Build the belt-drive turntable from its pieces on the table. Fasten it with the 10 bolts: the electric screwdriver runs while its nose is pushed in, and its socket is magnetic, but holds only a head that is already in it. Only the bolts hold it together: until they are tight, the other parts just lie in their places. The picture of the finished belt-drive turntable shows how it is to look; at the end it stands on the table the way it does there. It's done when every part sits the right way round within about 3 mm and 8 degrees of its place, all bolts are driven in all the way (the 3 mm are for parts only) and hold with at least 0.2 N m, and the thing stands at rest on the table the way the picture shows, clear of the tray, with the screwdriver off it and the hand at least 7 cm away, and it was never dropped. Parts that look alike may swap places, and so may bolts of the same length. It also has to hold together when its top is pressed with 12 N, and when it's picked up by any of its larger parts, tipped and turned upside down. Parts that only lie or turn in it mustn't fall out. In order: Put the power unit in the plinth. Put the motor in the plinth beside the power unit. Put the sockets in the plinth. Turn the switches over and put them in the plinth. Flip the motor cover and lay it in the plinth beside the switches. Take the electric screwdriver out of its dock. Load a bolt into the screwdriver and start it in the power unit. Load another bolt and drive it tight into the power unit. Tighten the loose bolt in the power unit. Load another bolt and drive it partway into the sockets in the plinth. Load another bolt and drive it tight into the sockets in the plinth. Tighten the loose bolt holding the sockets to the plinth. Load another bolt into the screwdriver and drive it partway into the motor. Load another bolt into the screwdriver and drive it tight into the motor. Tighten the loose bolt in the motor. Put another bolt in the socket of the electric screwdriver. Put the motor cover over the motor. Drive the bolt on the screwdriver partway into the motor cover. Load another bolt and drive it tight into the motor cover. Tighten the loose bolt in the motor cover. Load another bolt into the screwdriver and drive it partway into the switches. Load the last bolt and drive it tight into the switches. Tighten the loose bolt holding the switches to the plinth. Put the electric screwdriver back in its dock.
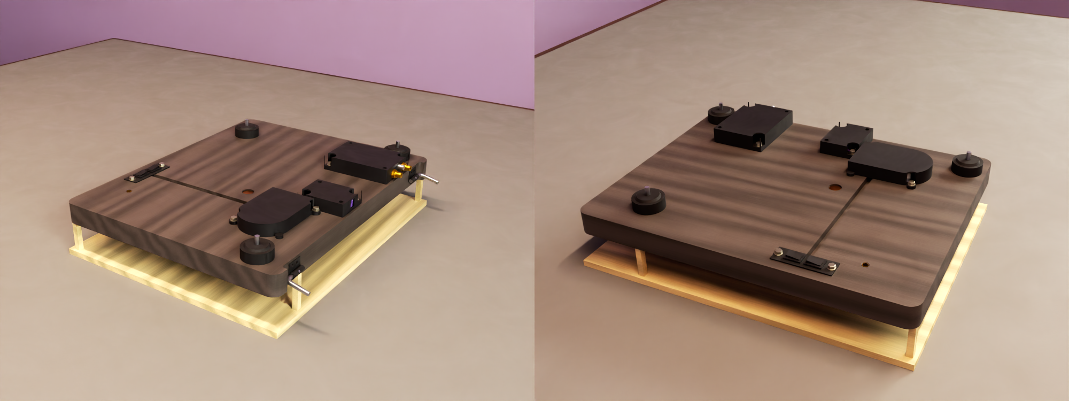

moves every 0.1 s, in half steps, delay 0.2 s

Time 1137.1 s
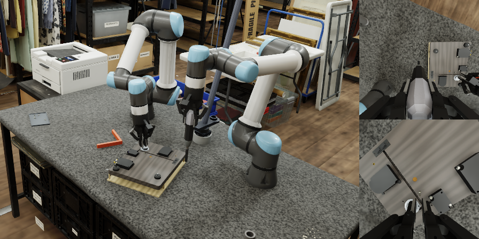C526 R476732646511599496413508450011 L525675596499600500406499535032

R500500500 L504496495
hold
hold
hold
hold
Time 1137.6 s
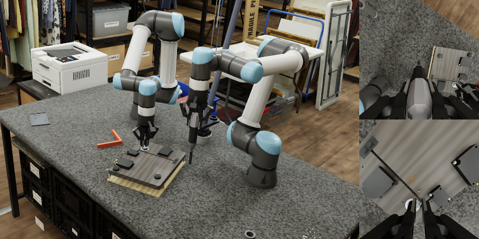C526 R477732646500600498410499457011 L528675594500600499403500524032

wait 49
R500502500
R503506497502498501500
R502514494502496501500
R505520491500494500500
R506522490498492499500
R505522491500492500500
R504520493500492500500
